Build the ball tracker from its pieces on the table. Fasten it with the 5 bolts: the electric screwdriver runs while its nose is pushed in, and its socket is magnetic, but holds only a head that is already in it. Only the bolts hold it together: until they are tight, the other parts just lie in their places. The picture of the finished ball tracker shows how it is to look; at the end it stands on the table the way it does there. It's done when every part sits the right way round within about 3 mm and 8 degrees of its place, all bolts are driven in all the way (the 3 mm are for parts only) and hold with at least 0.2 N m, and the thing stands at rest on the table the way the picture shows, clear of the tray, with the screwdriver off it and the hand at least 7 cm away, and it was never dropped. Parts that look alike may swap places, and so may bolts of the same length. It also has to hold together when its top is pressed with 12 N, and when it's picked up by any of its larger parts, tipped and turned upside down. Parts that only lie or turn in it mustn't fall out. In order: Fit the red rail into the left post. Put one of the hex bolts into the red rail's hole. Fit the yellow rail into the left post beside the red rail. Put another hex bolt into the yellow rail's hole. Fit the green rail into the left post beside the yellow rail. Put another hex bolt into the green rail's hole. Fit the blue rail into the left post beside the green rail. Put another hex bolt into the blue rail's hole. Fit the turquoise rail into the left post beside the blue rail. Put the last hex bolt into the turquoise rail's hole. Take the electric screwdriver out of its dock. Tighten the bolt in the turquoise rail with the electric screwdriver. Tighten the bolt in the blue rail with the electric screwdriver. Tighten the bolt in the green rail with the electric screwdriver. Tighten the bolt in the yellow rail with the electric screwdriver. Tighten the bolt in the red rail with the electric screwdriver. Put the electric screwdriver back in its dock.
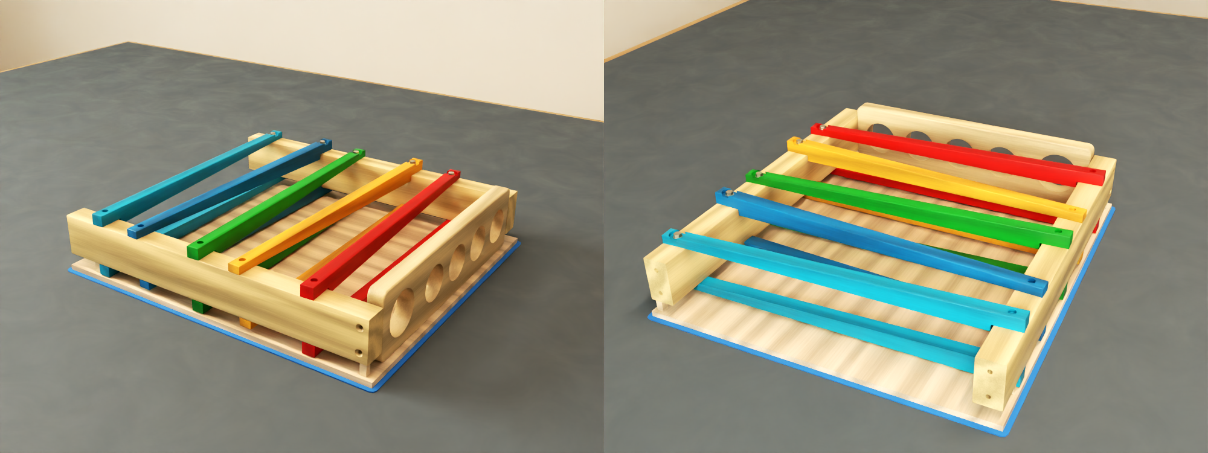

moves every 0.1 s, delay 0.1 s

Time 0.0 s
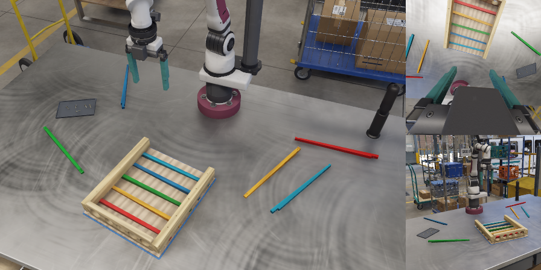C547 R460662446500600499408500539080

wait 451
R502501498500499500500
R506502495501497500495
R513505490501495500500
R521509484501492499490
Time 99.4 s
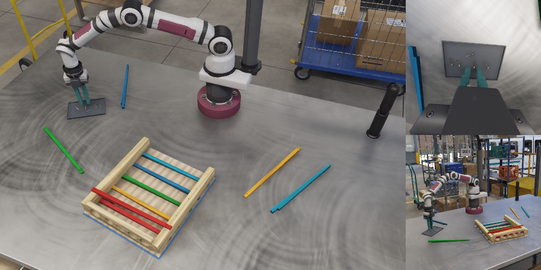C547 R378743521501600498401501487015

hold
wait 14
R500500500500500500503
R500501500
R500503500500499501495
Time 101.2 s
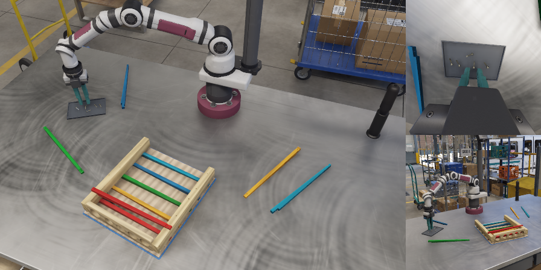C547 R378743521502600498401501487018

R500504499
R500505499
R499506500
R499505500
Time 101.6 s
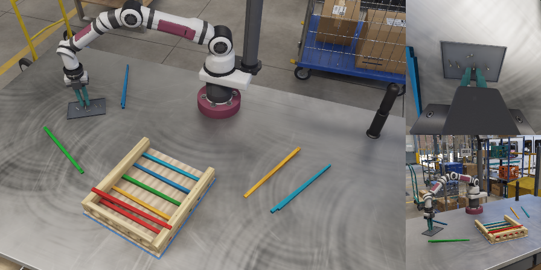C547 R378745521501600498401501486012

R500503500
hold
hold
R500500500500500500488
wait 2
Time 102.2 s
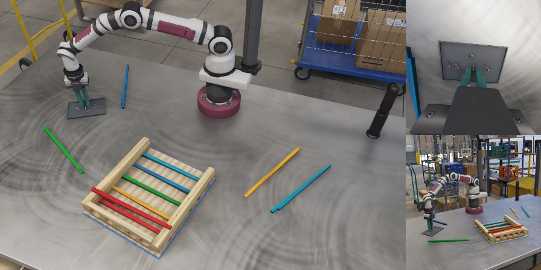C547 R378746521501600498401501486012

hold
hold
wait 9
R500498500
R500496499
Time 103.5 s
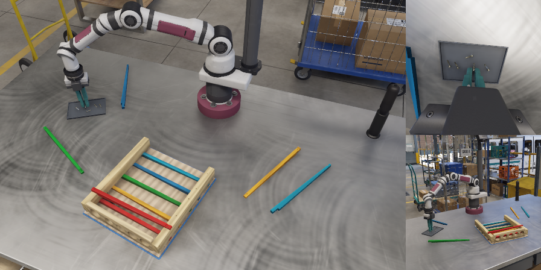C547 R378746521501600498401501486006

R501493493498502499500
R503490485495506497500
R505487475492510494500
R507486465490513492500
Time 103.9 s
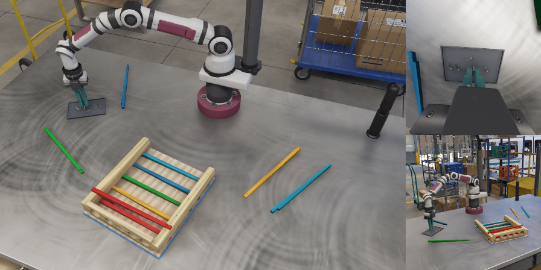C547 R379743518502600495401502490006

R509486457488516490500
R511487451487519488500
R513488449487520486500
R515489448487520484500
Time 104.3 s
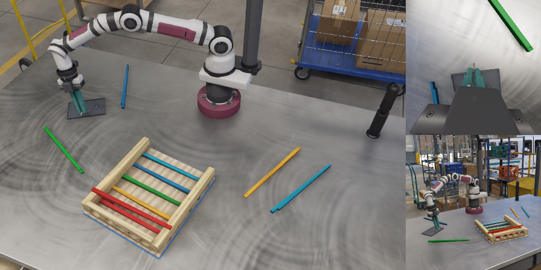C547 R382737500512597478402515513006

R517490449488520483500
R519490451489520482500
R520491451490520480500
R521491450492520479500
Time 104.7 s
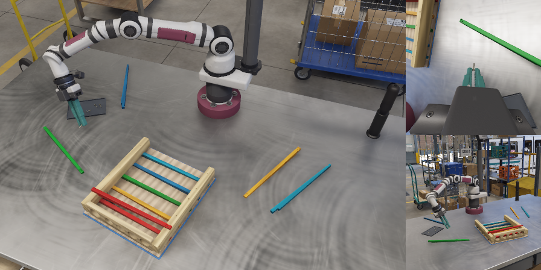C547 R389733477524587456417542536006

R523492450493519478500
R524493451493519477500
R525494452495518476500
R526493453496518476500
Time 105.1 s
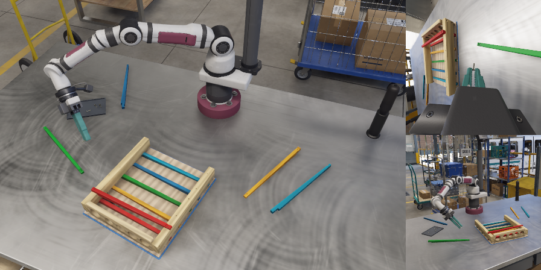C547 R398729455534572439448568551006

R528493454497518475500
R530492455498517474500
R530493455498516474500
R529494456499516474500
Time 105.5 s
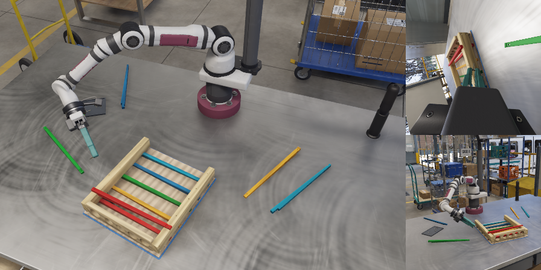C547 R410726434540555427491582556006

R531494458500515474500
R533493459501514474500
R535493460502514473500
R536494461502514473500
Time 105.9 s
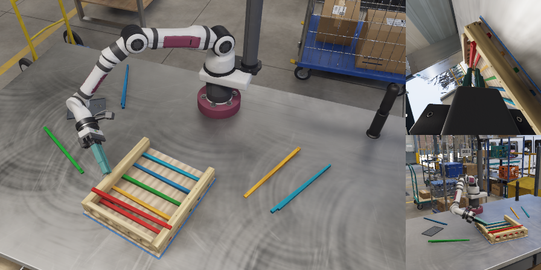C547 R423723415540539417534577553006

R537495462502513474500
R539497463502512474500
R539499464503512475500
R539499465503512475500
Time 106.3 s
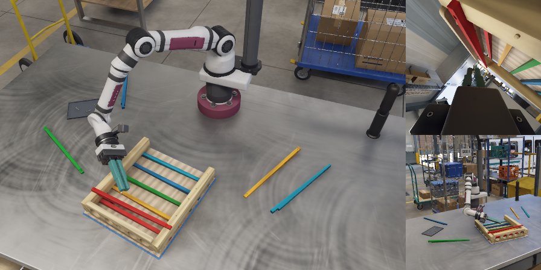C547 R439721398536526410571555545006

R540500468503512476500
R539501472503511477500
R536502476503509479500
R532503479503508482500
